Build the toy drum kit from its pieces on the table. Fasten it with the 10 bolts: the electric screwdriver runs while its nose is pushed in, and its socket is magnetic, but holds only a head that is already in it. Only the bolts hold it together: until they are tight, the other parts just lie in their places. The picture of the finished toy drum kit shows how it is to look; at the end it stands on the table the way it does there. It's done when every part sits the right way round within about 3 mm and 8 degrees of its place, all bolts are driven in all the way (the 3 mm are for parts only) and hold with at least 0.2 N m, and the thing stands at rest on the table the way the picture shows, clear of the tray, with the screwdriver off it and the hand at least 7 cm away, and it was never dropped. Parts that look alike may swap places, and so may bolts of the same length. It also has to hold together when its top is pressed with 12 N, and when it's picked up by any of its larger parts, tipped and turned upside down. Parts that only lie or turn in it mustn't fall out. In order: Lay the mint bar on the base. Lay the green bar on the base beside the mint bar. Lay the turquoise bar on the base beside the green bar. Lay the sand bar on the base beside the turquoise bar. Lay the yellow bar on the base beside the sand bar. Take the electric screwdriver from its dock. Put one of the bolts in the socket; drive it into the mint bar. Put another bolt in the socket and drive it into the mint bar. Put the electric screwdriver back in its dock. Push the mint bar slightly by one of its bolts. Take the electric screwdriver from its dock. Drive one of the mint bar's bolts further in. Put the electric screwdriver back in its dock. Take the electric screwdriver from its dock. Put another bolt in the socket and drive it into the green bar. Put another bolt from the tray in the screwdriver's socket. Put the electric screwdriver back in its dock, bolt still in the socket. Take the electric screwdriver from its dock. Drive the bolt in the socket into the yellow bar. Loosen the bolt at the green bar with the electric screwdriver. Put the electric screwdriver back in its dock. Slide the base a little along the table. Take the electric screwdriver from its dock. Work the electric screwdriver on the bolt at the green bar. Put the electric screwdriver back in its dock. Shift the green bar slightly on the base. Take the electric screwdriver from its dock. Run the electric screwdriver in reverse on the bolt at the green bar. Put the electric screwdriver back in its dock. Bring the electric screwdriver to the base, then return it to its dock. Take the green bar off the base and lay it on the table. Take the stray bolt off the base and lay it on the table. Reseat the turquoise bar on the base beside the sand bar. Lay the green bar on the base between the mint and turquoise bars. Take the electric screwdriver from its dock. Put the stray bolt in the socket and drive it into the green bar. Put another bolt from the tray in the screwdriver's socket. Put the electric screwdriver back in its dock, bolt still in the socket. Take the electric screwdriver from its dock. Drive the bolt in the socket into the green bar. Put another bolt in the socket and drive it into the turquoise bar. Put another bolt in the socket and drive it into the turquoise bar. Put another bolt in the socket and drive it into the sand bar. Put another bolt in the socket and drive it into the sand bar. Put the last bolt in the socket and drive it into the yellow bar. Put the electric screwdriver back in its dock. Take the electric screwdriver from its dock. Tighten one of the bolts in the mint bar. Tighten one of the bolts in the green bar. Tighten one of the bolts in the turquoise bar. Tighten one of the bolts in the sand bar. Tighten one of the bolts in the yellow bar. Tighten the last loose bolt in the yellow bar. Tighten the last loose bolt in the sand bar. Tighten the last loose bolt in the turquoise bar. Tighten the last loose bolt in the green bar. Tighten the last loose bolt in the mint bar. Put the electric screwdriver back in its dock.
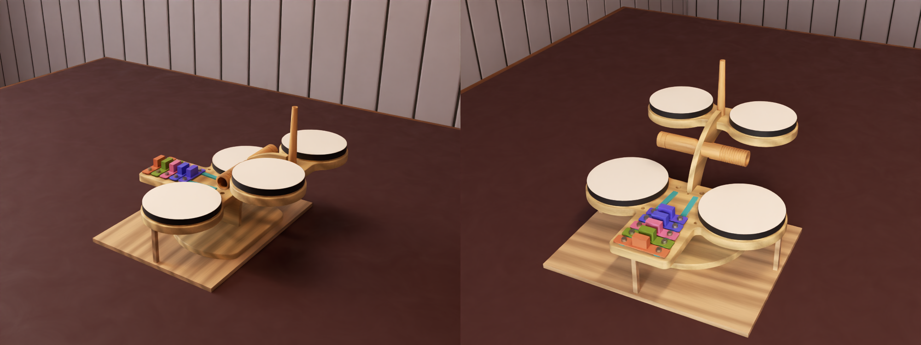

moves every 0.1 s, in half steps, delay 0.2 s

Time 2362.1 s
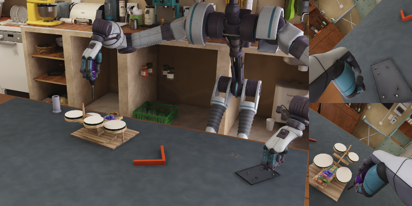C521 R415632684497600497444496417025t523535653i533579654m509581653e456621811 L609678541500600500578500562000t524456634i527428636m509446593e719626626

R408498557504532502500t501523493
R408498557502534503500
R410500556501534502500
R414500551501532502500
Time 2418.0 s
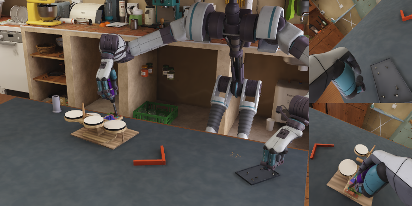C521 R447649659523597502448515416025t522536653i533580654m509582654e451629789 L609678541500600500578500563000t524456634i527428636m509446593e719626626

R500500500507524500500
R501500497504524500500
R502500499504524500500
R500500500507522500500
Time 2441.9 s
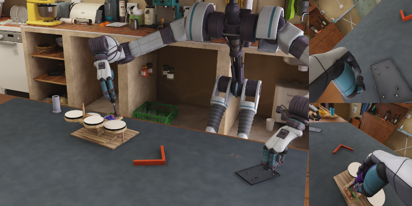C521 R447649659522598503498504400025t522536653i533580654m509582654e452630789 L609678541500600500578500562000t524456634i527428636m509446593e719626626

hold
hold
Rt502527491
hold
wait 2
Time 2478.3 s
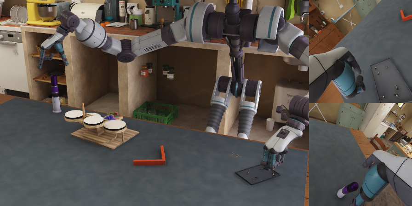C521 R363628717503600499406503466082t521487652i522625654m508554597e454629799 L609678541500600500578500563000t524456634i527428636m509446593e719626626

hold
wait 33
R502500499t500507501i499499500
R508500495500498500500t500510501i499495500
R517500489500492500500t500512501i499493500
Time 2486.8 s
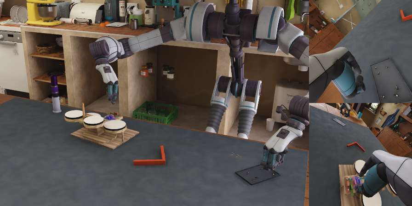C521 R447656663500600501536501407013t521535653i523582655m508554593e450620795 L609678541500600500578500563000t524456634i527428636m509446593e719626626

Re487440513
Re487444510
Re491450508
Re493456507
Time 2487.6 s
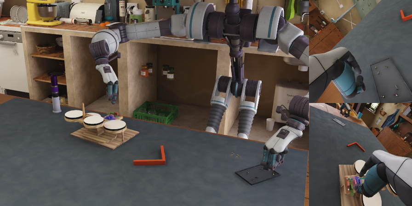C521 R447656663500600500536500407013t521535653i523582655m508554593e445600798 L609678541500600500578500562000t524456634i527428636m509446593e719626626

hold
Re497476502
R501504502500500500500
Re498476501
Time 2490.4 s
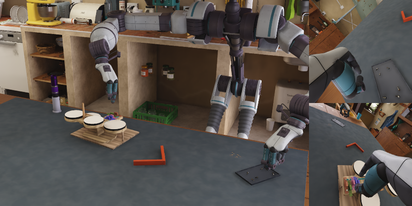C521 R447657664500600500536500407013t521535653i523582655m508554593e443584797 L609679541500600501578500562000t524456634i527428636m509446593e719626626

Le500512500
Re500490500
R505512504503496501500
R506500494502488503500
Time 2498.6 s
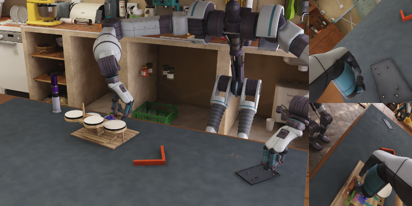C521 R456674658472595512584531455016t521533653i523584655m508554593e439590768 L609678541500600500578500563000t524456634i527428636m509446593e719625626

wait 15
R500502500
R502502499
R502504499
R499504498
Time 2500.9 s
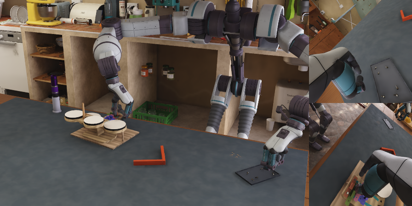C521 R456675658472595512584531455016t521533653i523584655m508554593e439590767 L609678541500600500578500563000t524456634i527428636m509446593e719625626

hold
hold
hold
hold
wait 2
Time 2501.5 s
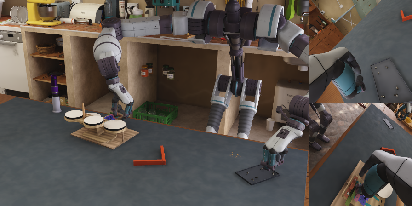C521 R456675658472595512584531455016t521533653i523584655m508554593e439590767 L609678541500600500578500562000t524456634i527428636m509446593e719625626

hold
hold
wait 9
Rt500502500i500497500
Rt500504499i500496499
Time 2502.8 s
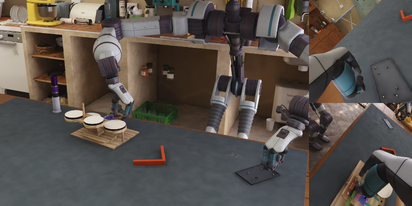C521 R456675658472595512584531455016t521533653i523584655m508554593e439590767 L609678541500600500578500563000t524456634i527428636m509446593e719625626

Rt501511498i501490498m500500497
Rt501516496i502485496m500499496
Ri502488497m500500496
Rt500496501i499506502m500500503
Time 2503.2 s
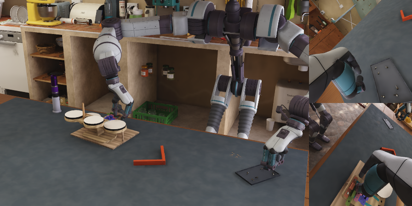C521 R456675658472595512584531455006t522539652i524576653m508554590e439590767 L609678541500600500578500562000t524456634i527428636m509446593e719625626

Ri499510503m500501504
Rt500492502i498513503
Rt500495501i499504500
Rt500498501i500499500
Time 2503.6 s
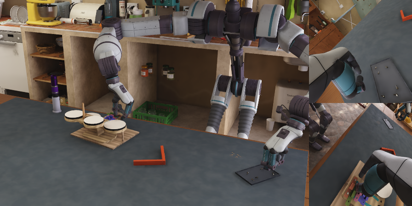C521 R456675658472595512584531455013t521535653i523582655m508554593e439590767 L609678541500600500578500563000t524456634i527428636m509446593e719625626

Rt500501500
Ri500498500
hold
hold
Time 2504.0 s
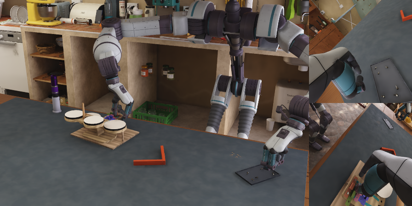C521 R456675658472595512584531455014t521534654i523581655m508555593e439590767 L609678541500600500578500563000t524456634i527428636m509446593e719625626

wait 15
Rt500502500i500498500
Rt500503499i501496499
Rt500502500i500499500
hold
hold
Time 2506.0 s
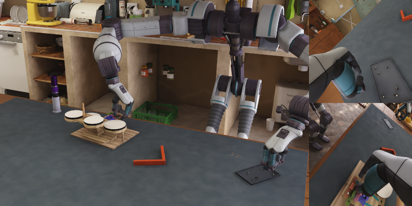C521 R456675658472595512584531455010t522536653i524578655m508555593e439590767 L609678541500600500578500562000t524456634i527428636m509446593e719625626

hold
hold
hold
hold
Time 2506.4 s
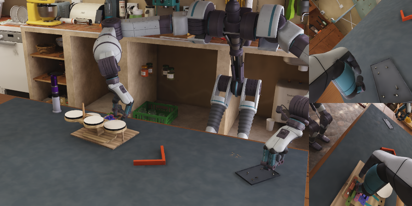C521 R456675658472595512584531455010t522536654i523579655m508555593e439590767 L609678541500600500578500563000t524456634i527428636m509446593e719625626

hold
hold
hold
hold
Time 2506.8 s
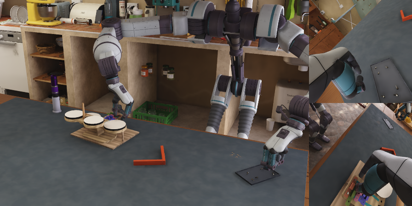C521 R456675658472595512584531455010t522536654i523579655m508555593e439590767 L609678541500600500578500563000t524456634i527428636m509446593e719625626

hold
hold
hold
hold
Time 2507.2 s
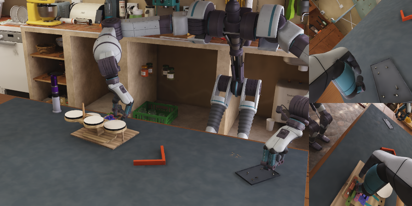C521 R456675658472595512584531455010t522536654i523579655m508555593e439590767 L609678541500600500578500562000t524456634i527428636m509446593e719625626

hold
hold
hold
hold
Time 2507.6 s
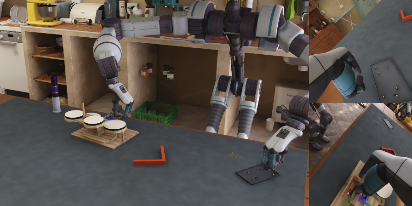C521 R456675658472595512584531455010t521536654i523579655m508555593e439590767 L609678541500600500578500562000t524456634i527428636m509446593e719625626

hold
hold
hold
hold
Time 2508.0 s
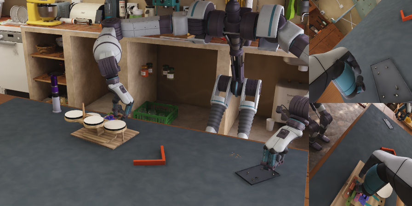C521 R456675658472595512584531455010t522536654i523579655m508555593e439590767 L609678541500600500578500562000t524456634i527428636m509446593e719625626

hold
hold
hold
hold
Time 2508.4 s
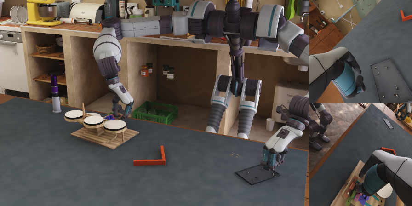C521 R456675658472595512584531455010t522536654i523579655m508555593e439590767 L609678541500600500578500562000t524456634i527428636m509446593e719625626

hold
hold
hold
hold
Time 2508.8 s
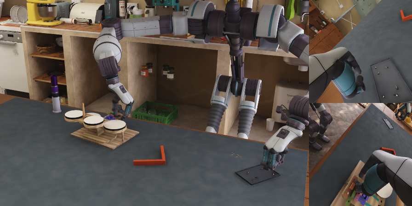C521 R456675658472595512584531455010t522536654i523579655m508555593e439590767 L609678541500600500578500562000t524456634i527428636m509446593e719625626

hold
hold
hold
hold
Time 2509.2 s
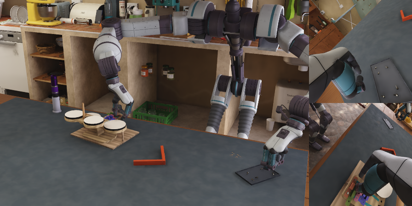C521 R456675658472595512584531455010t522536654i523579655m508555593e439590767 L609678541500600500578500563000t524456634i527428636m509446593e719625626

hold
hold
hold
hold
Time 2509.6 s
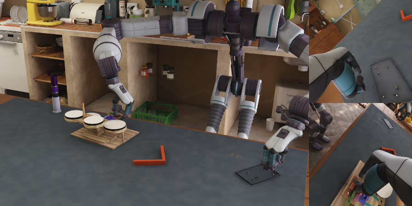C521 R456675658472595512584531455010t522536654i523579655m508555593e439590767 L609678541500600500578500563000t524456634i527428636m509446593e719625626

hold
hold
hold
hold
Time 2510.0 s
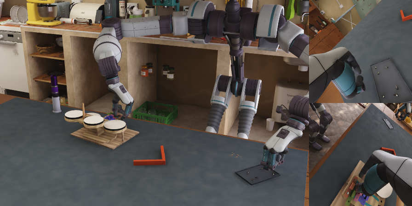C521 R456675658472595512584531455010t522536654i523579655m508555593e439590767 L609678541500600500578500563000t524456634i527428636m509446593e719625626

hold
hold
hold
hold
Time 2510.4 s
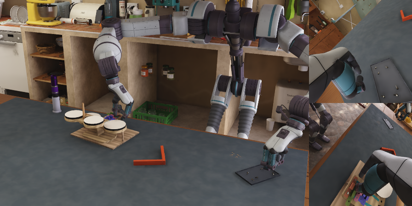C521 R456675658472595512584531455010t522536654i523579655m508555593e439590767 L609678541500600500578500562000t524456634i527428636m509446593e719625626

hold
hold
hold
hold
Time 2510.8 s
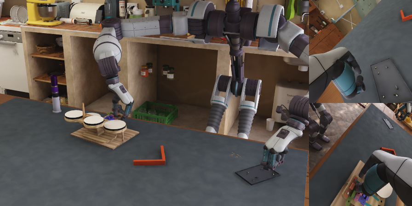C521 R456675658472595512584531455010t522536654i523579655m508555593e439590767 L609678541500600500578500563000t524456634i527428636m509446593e719625626

hold
hold
hold
hold
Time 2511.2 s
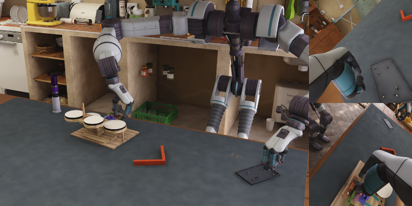C521 R456675658472595512584531455010t522536654i523579655m508555593e439590767 L609678541500600500578500563000t524456634i527428636m509446593e719625626

hold
hold
hold
Rt500502500i500498500
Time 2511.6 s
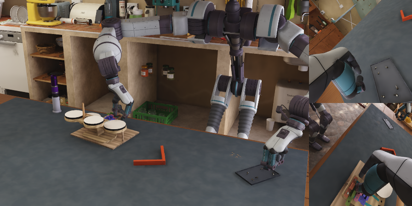C521 R456675658472595512584531455010t521536654i523579655m508555593e439590767 L609678541500600500578500562000t524456634i527428636m509446593e719625626

R500502500
hold
hold
hold
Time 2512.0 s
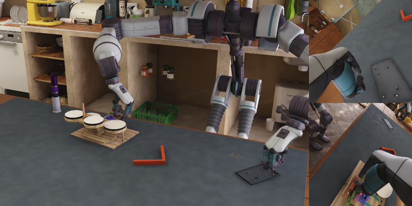C521 R456675658472595512584531455009t522537654i523578655m508555593e439590767 L609678541500600500578500562000t524456634i527428636m509446593e719625626

hold
hold
hold
R500502500
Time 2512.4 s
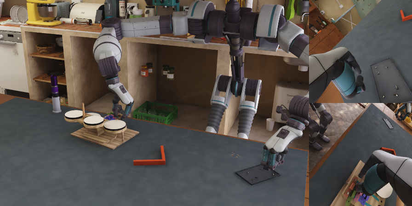C521 R456675658472595512584531455008t522537654i523578655m508555593e439590767 L609678541500600500578500562000t524456634i527428636m509446593e719625626

hold
hold
hold
hold
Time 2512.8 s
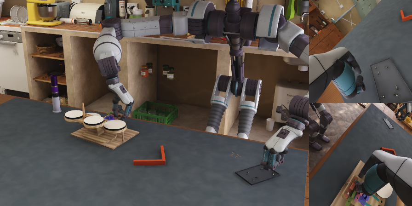C521 R456675658472595512584531455009t521537654i523578655m508555593e439590767 L609678541500600500578500562000t524456634i527428636m509446593e719625626

hold
hold
hold
Rt500502499
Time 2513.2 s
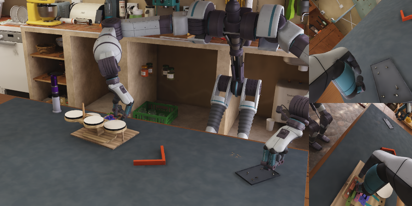C521 R456675658472595512584531455009t521537654i523578655m508555593e439590767 L609678541500600500578500562000t524456634i527428636m509446593e719625626

hold
hold
hold
Rt500501500
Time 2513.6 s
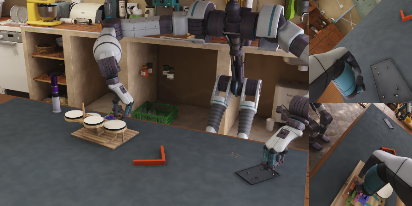C521 R456675658472595512584531455008t522538653i523578655m508555593e439590767 L609678541500600500578500562000t524456634i527428636m509446593e719625626

hold
hold
hold
hold
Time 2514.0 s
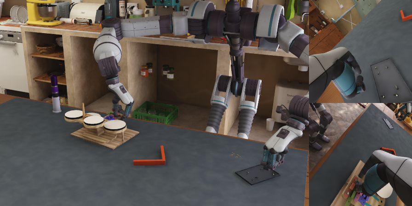C521 R456675658472595512584531455009t522537653i523578655m508555593e439590767 L609678541500600500578500562000t524456634i527428636m509446593e719625626

hold
hold
hold
hold
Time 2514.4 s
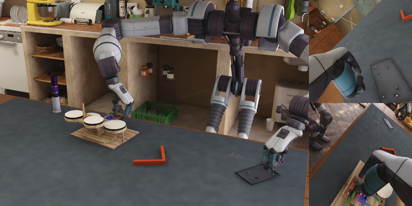C521 R456675658472595512584531455008t522538653i523578655m508555593e439590767 L609678541500600500578500562000t524456634i527428636m509446593e719625626

Rt500502500i501496499
Rt500505499i501493498m500500498
Rt501509498i502490497m500499496
Rt500509498i501491498
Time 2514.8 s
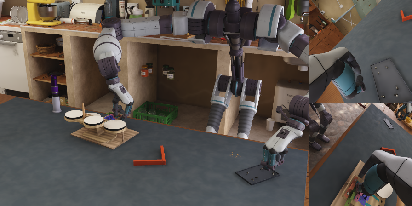C521 R456675658472595512584531455005t522539653i524574654m508555593e439590767 L609678541500600500578500563000t524456634i527428636m509446593e719625626

Rt500505499i500496499m500500496
Rt500496501i499508502m500500503
Rt500494502
Ri499509502
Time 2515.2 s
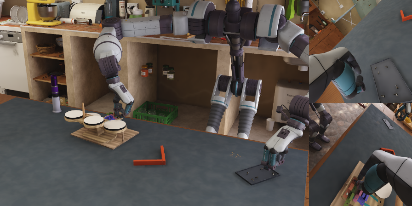C521 R456675658471595512584531455000t522545652i525569653m509554589e439590767 L609678541500600500578500563000t524456634i527428636m509446593e719625626

Rt500497501i499503501
R498504501i499500500
Ri500499500
Rt500502500i500498500
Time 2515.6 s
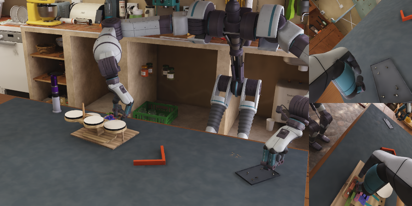C521 R456675658471595512584531455007t521538653i523577655m509554593e439590767 L609678541500600500578500562000t524456634i527428636m509446593e719625626

hold
hold
hold
hold
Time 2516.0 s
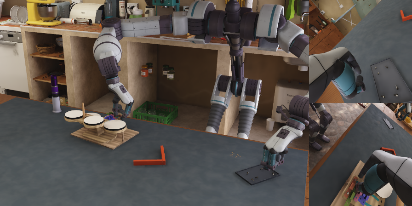C521 R456675658472595512584531455007t521538654i523577655m509554593e439590767 L609678541500600500578500563000t524456634i527428636m509446593e719625626

hold
hold
hold
hold
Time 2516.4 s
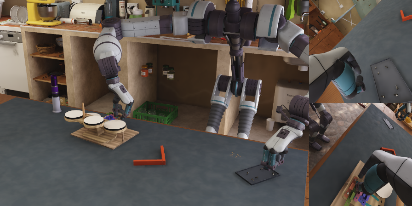C521 R456675658472595512584531455006t521538654i523576655m509554593e439590767 L609678541500600500578500563000t524456634i527428636m509446593e719625626

hold
hold
hold
hold
